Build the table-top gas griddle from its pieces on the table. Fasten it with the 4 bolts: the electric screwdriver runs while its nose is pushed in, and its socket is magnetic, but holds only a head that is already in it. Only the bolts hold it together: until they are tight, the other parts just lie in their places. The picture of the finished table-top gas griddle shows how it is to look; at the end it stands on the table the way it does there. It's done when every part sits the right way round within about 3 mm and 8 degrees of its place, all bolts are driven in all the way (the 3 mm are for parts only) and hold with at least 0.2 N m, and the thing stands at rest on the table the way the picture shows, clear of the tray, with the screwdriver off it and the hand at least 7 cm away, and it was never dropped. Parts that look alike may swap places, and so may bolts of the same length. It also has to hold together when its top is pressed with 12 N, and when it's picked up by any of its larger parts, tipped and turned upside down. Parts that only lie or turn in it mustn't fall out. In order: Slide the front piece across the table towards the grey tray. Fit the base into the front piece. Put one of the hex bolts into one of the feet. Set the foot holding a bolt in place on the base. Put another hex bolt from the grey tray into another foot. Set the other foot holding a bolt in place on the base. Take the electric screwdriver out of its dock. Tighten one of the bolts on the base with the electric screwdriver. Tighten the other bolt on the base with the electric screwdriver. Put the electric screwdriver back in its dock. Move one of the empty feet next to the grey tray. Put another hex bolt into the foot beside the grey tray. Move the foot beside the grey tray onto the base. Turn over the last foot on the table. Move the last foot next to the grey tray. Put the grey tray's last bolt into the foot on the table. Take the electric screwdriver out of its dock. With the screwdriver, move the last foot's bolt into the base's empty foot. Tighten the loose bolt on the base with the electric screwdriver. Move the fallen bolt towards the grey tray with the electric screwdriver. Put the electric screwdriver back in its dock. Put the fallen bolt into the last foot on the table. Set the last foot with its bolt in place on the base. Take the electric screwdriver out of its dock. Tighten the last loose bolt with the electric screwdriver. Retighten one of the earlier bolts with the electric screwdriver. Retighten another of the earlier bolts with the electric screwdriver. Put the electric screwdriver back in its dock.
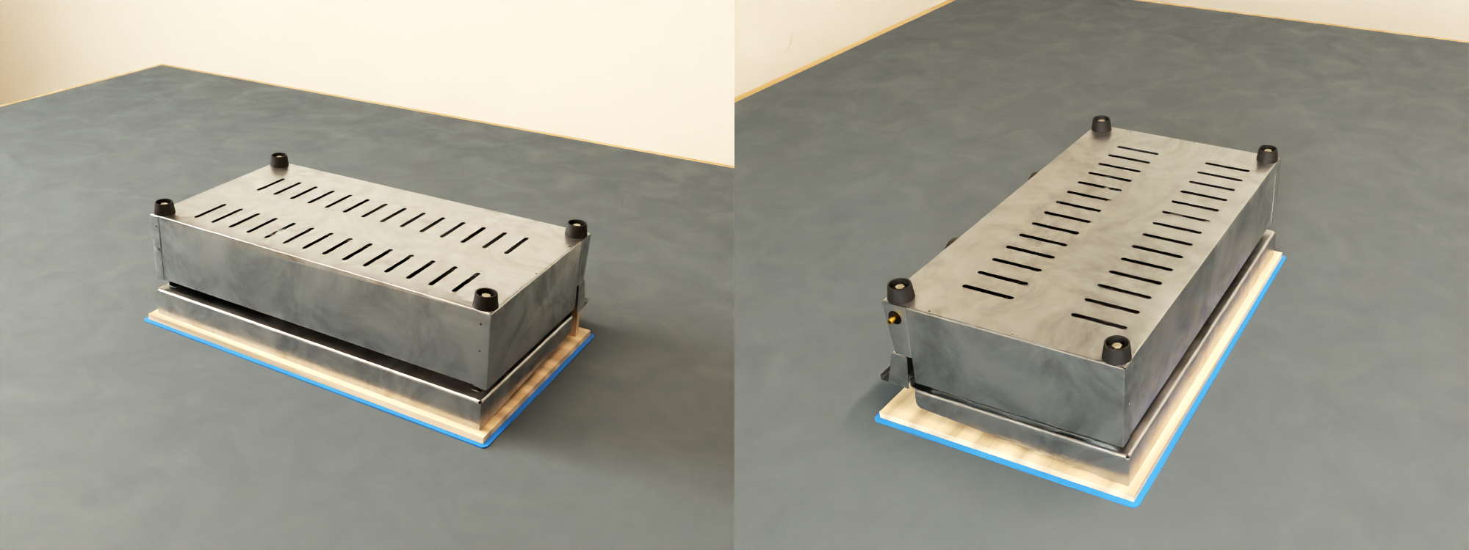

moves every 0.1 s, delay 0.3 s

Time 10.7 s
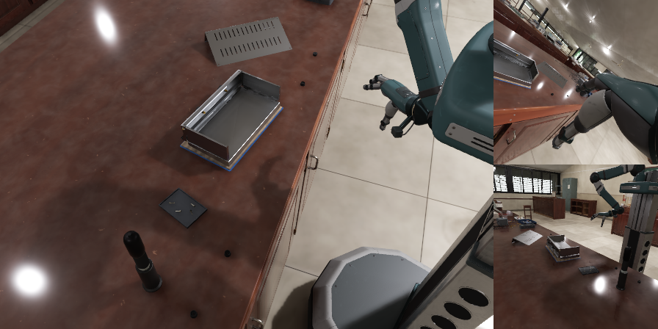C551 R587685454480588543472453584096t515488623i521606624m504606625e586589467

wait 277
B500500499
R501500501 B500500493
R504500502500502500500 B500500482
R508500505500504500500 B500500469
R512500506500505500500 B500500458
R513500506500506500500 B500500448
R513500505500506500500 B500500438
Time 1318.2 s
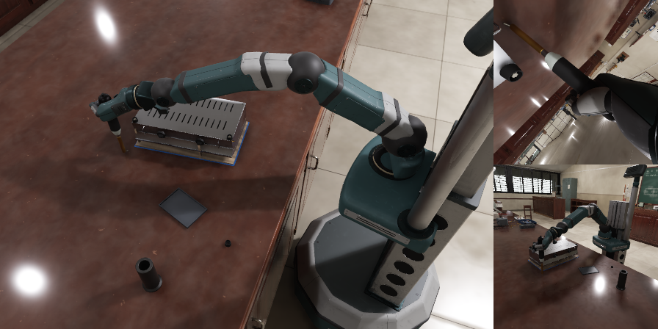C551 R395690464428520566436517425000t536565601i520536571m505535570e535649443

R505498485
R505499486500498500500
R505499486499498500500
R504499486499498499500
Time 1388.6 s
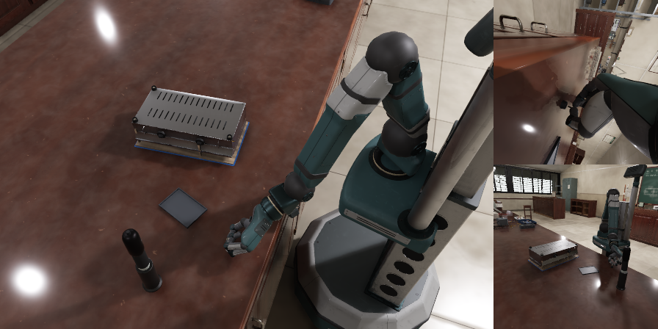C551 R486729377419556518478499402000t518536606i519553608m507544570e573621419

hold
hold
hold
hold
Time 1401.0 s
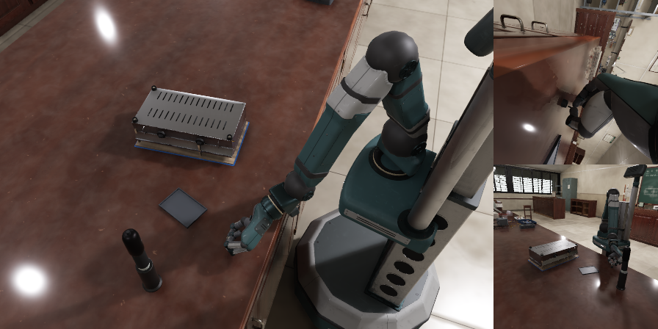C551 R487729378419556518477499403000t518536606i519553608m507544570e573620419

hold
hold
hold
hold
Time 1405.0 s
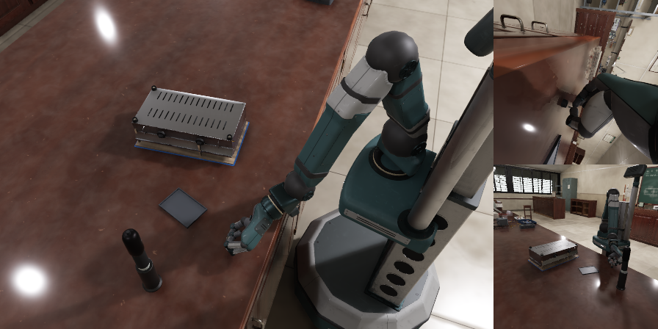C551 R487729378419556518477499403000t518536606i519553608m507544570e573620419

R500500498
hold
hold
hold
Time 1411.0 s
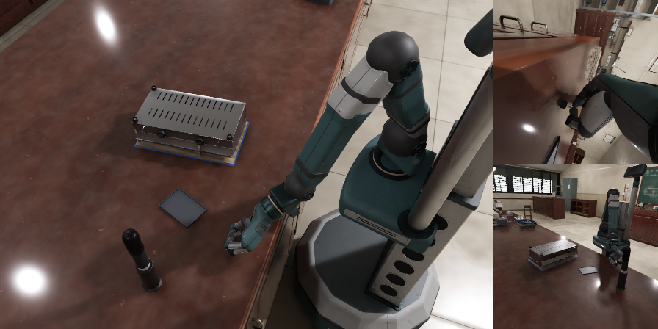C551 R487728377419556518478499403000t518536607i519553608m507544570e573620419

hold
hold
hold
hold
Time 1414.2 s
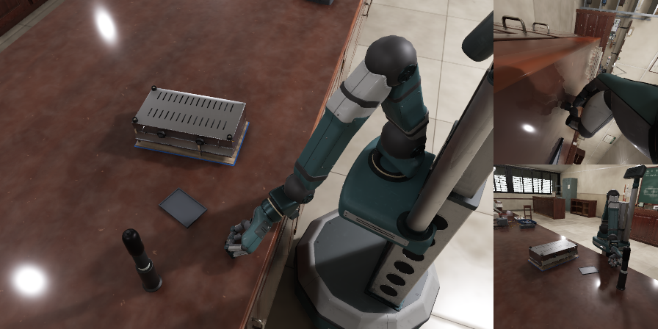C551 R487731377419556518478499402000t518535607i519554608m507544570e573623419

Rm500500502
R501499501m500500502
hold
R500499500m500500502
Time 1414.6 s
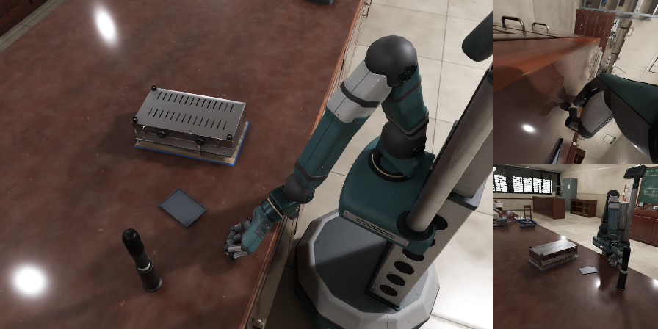C551 R487731377419556518478499402004t518533607i518560608m507544572e573623419

hold
R500500500
hold
hold
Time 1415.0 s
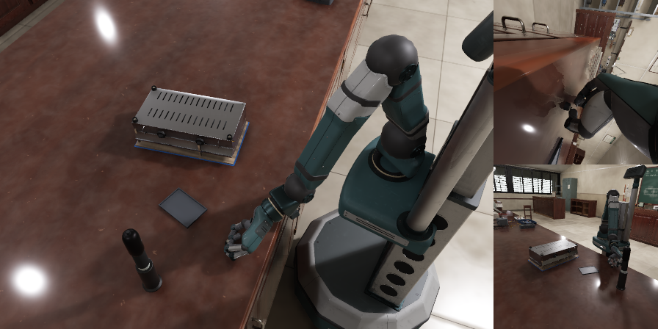C551 R487730377419556518478499402006t518532606i518562608m507543574e573622419

R501496500499500499500
R503492499498501497500
R505488499496503493500
R505486499494506490500
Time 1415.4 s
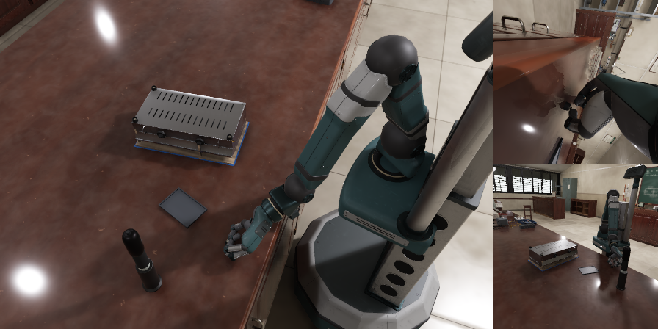C551 R487730377419556518478499402006t518532606i518562608m507543574e573622419

R505485498492507487500
R505485498492508486500
R506486498492509486500
R506486499492509487500
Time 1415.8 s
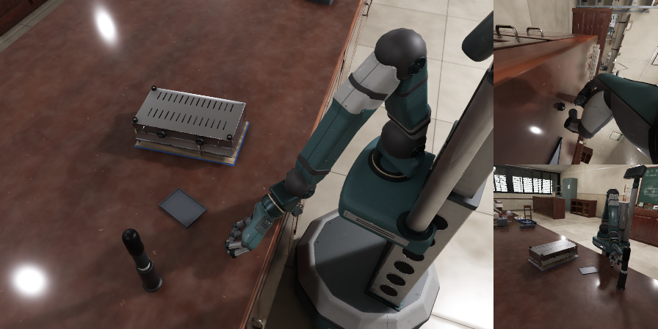C551 R489725376429568518471494405006t518532607i518562608m507543574e580619423

R505489499494508489500
R504491499496506492500
R502495499497504495500
hold
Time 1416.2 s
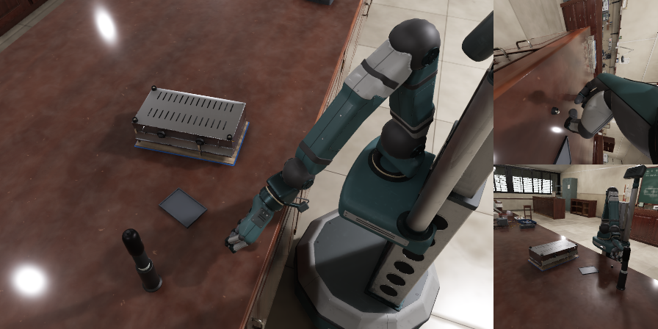C551 R492721376443580518459491409006t518532607i518562608m507543574e586617426

R500500500
hold
hold
hold
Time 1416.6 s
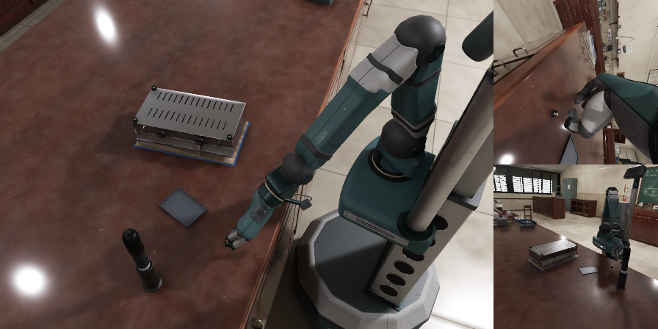C551 R493719375449584517454490412006t518532607i518562608m507543574e587617427

hold
hold
hold
hold
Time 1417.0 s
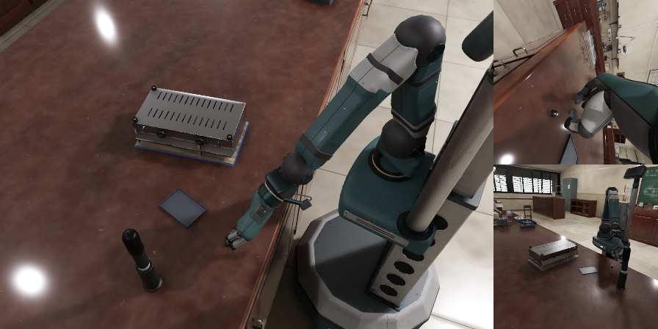C551 R493719375449584517454490411006t518532607i518562608m507543574e587617427

hold
hold
hold
hold
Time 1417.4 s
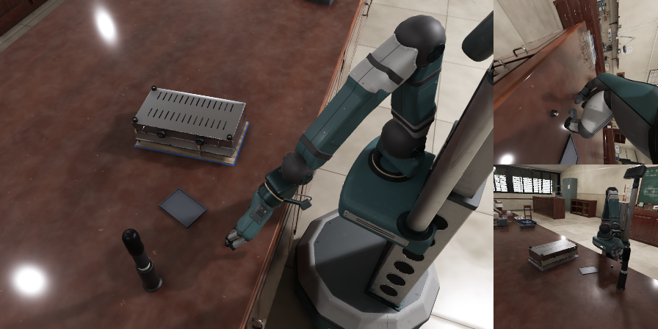C551 R493719375449584517454490411006t518532607i518562608m507543574e587617427

hold
hold
hold
hold
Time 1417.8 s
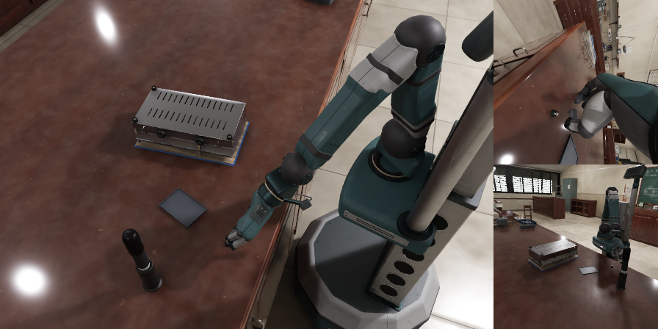C551 R493719375449584517454490411006t518532607i518562608m507543574e587617427

hold
hold
hold
hold
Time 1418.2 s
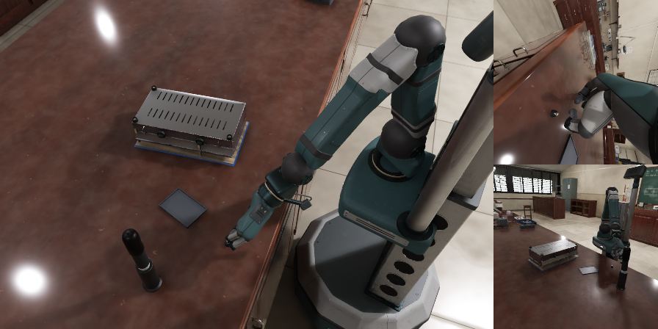C551 R493719375449584517454490411006t518532607i518562608m507543574e587617427

hold
hold
hold
hold
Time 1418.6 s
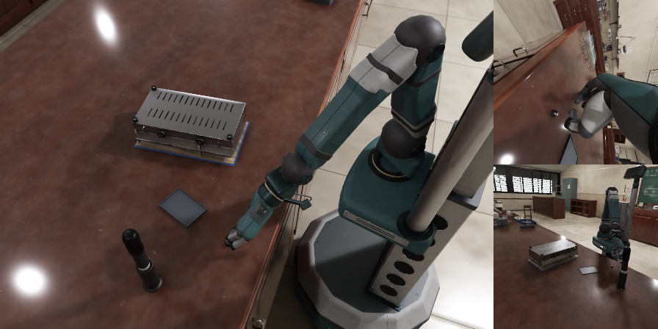C551 R493719375449584517454490411006t518532607i518562608m507543574e587617427

hold
hold
hold
hold
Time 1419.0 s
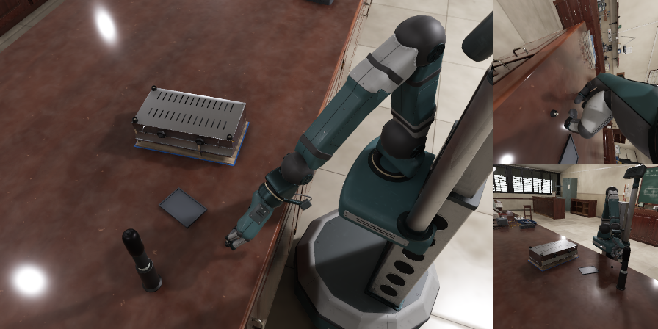C551 R493719375449584517454490411006t518532607i518562608m507543574e587617427

hold
hold
hold
hold
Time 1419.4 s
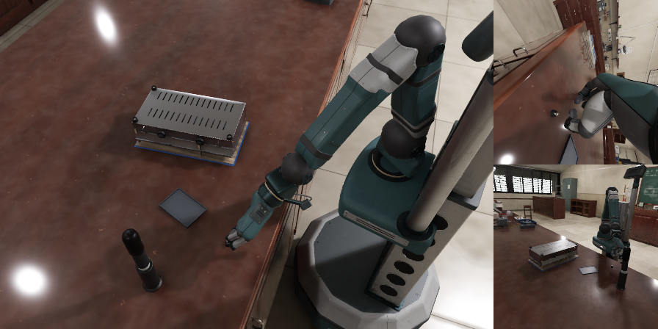C551 R493719375449584517454490411006t518532607i518562608m507543574e587617427

hold
hold
hold
hold
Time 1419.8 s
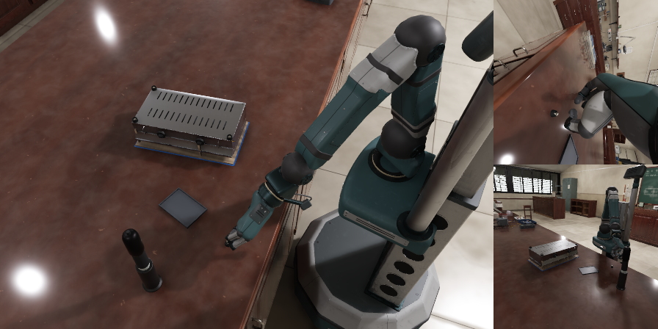C551 R493719375449584517454490411006t518532607i518562608m507543574e587617427

hold
hold
hold
hold
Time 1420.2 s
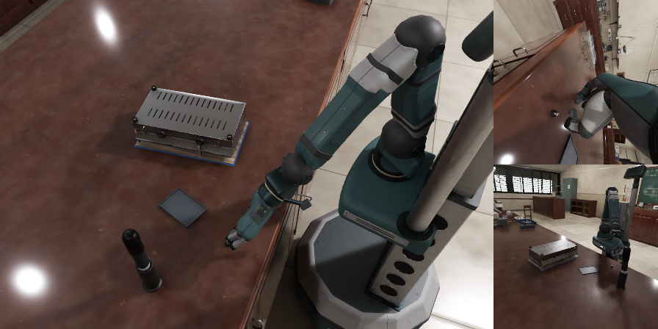C551 R493719375449584517454490411006t518532607i518562608m507543574e587617427

hold
hold
hold
hold
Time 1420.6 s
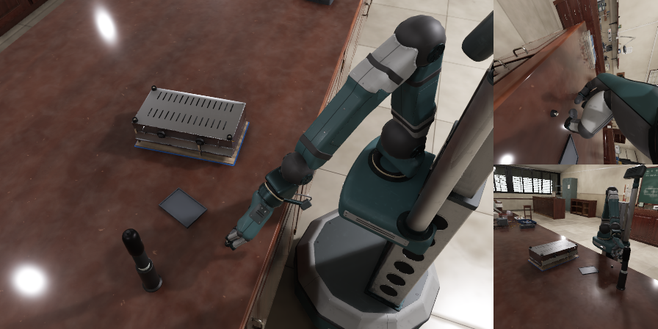C551 R493719375449584517454490411006t518532607i518562608m507543574e587617427

hold
hold
hold
hold
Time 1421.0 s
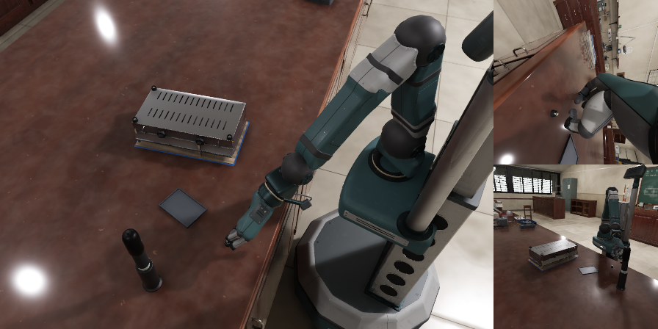C551 R493719375449584517454490411006t518532607i518562608m507543574e587617427

hold
hold
hold
hold
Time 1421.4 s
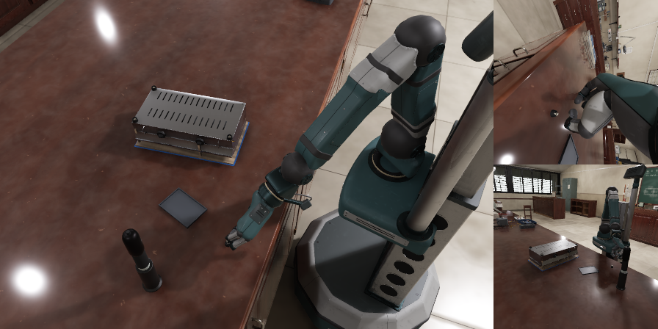C551 R493719375449584517454490411006t518532607i518562608m507543574e587617427

Rt500501499i499500503
Rt500505495i499493510
Rt502511485i499489515
Rt503511480i500487511
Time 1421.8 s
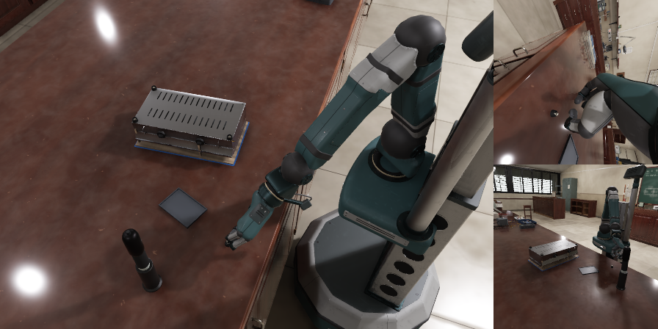C551 R493719375449584517454490411006t518532606i518562609m507543574e587617427

Rt502507484
Rt501503490
Rt500501494i501495499
hold
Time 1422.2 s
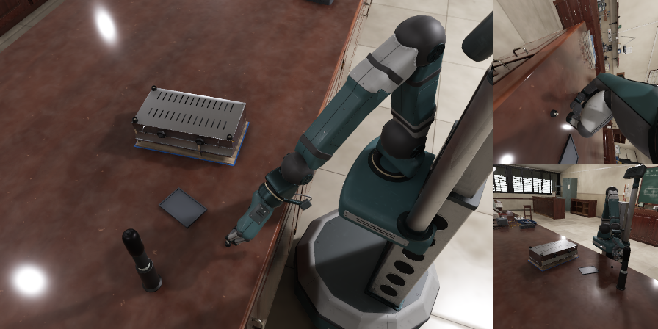C551 R493719375449584517454490411000t520544587i517550625m507544574e587617427

Rt501500497i500499500
Ri500501500
hold
hold
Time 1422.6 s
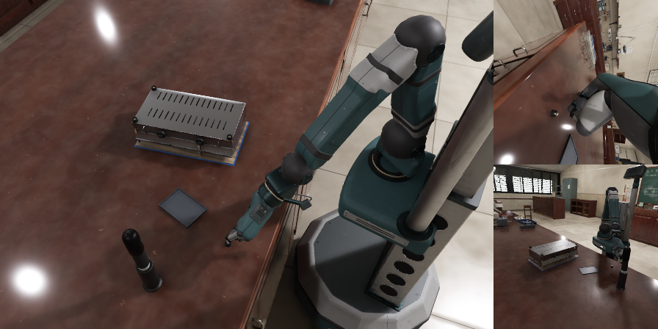C551 R493719375449584517454490411000t520544582i518547624m507544575e587617427

hold
Ri499502501
hold
hold
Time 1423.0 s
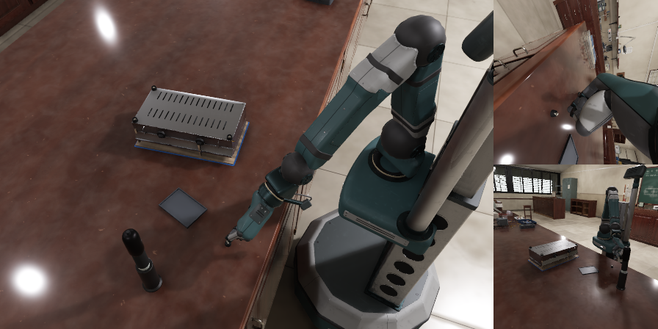C551 R493719375449584517454490411000t521544580i518545624m507544575e587617427

hold
hold
R498498507499502500500
R494496516498506499500
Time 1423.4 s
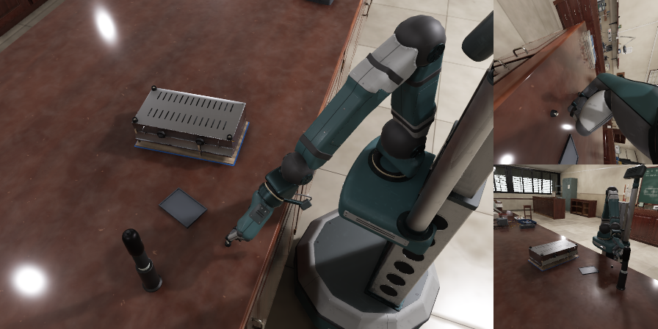C551 R493719375449584517454490411000t521544580i517547624m507544575e587617427

R488492528496511498500
R484490538494514498500
R482489544494516498500
R482488547493517498500
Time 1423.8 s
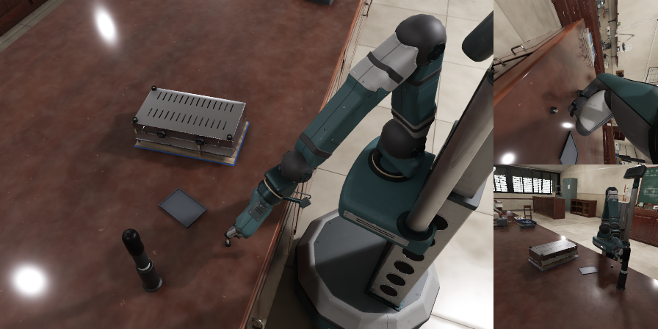C551 R491718380451585518450489414000t521544580i517548624m507544575e588616428

R482488548493518498500
R482487548493518499500
R482487549493517500500
R483488549493517500500
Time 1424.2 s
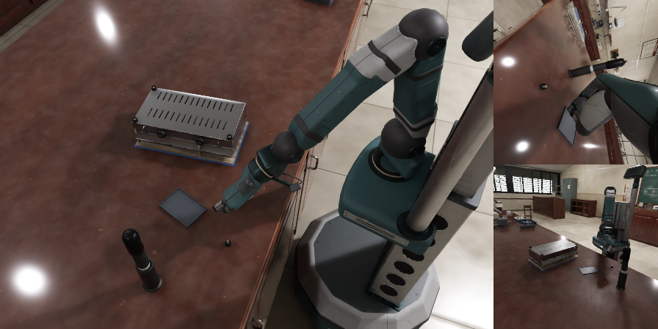C551 R484714397458589520431483430000t521544580i517548624m507544575e590615432

R482488551493518500500
R480488553493518500500
R481489553493518500500
R483491553493517500500
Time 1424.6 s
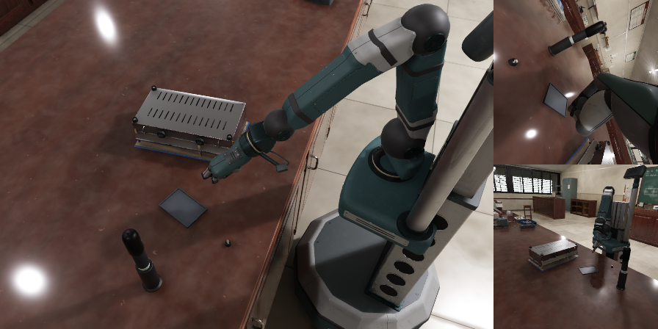C551 R478709415464591520416478451000t521544580i517548624m507544575e590615435

R482492553493517501500
R481493553492517502500
R481494553492517502500
R481495554493516502500
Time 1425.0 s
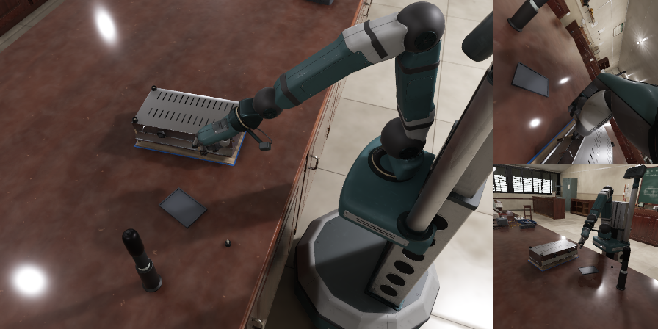C551 R470704436469593518407474476000t521544580i517548624m507544575e587616438

R481496555493516502500
R482496554493516503500
R483496554493515503500
R483497554493515504500
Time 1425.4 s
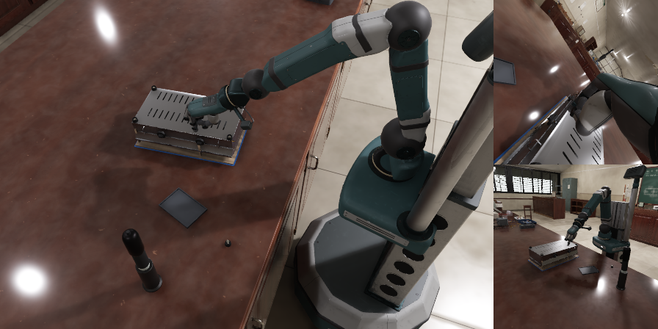C551 R463702456471595514405470501000t521544580i517548624m507544575e581618442

R483497553493515504500
R484496553493514504500
R486499547494512503500
R488504539495510503500
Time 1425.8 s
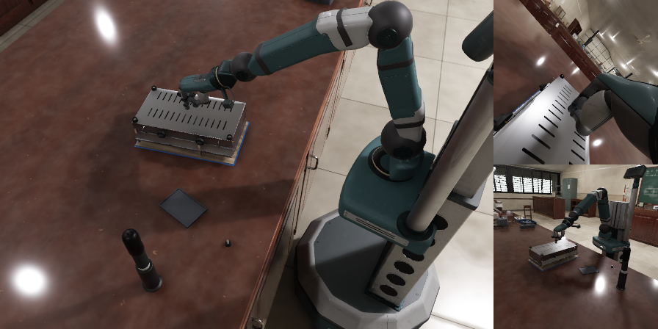C551 R455701477469595510409468525000t521544580i517548624m507544575e573621447

R493509525497506502500
R498512512
R500513504500501501500
R500513502
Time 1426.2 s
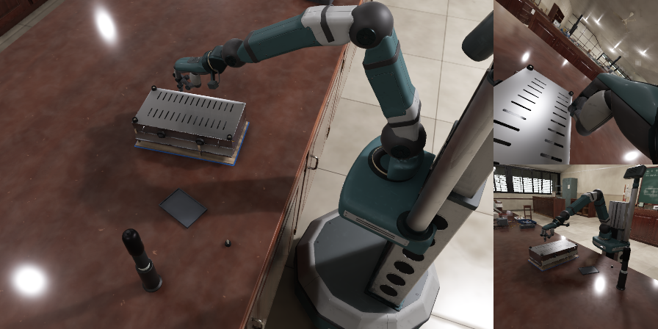C551 R449702495467594506416468543000t521544580i517548624m507544575e567625453

R500510501
hold
hold
hold
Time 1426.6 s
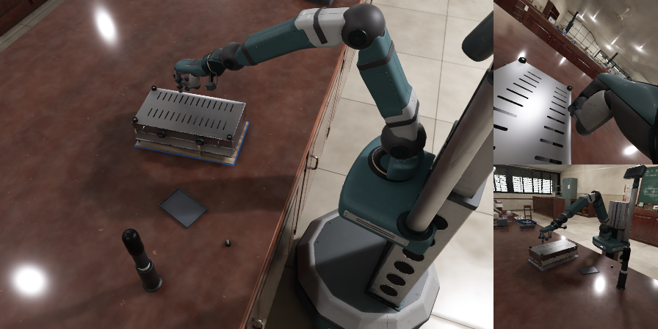C551 R449707496466594506416467544000t521544580i517548624m507544575e565626454

hold
hold
hold
hold
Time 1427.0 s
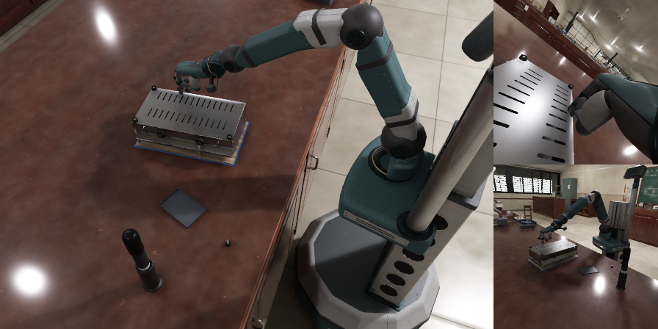C551 R449707496466594506416467543000t521544580i517548624m507544575e565626454

hold
hold
hold
hold
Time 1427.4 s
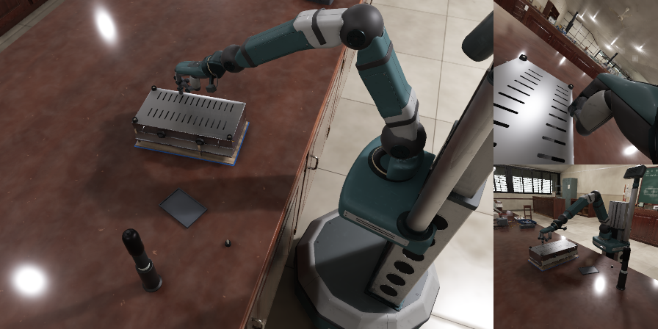C551 R449707496466594507416467543000t521544580i517548624m507544575e565626454

hold
hold
hold
hold
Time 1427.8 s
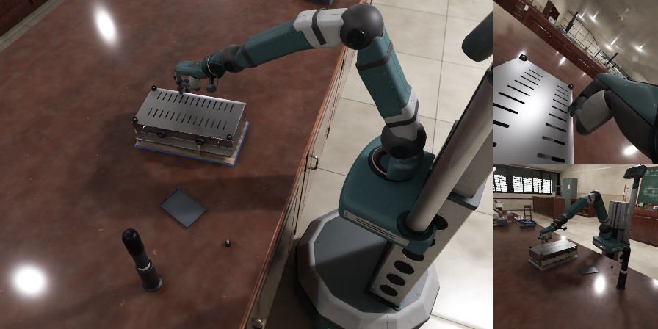C551 R449707496466594507416467543000t521544580i517548624m507544575e565626454

hold
hold
hold
hold
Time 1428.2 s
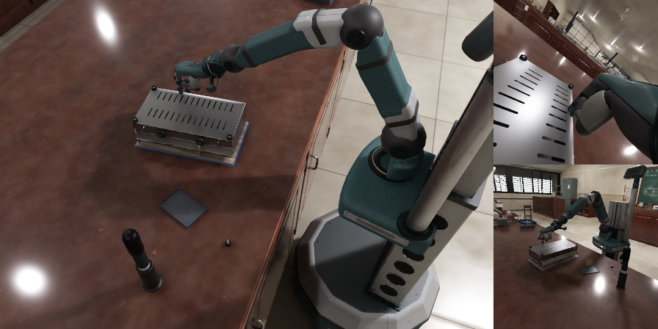C551 R449707496466594507416467543000t521544580i517548624m507544575e565626454

hold
hold
hold
hold
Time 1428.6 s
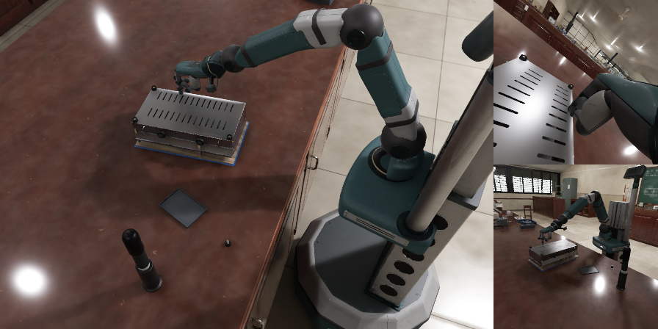C551 R449707496466594507416467543000t521544580i517548624m507544575e565626454

hold
hold
hold
hold
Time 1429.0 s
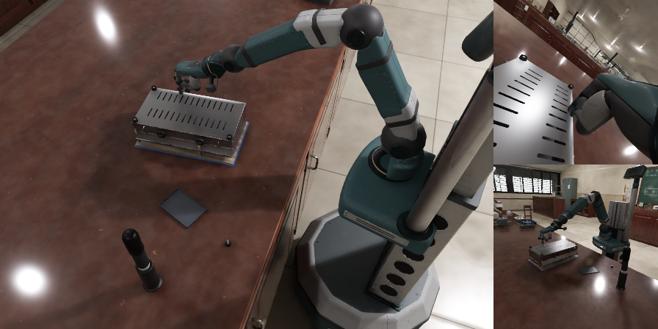C551 R449707496466594507416467543000t521544580i517548624m507544575e565626454

hold
hold
hold
hold
